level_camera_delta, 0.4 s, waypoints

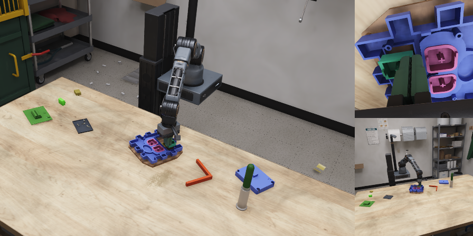R 41 1134 1507, 0 100 0, -83 0 -56, 1. Base. Camera 1964, 4 55 83, 100 -8 0

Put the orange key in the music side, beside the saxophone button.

R501508501500500500499 B500500500
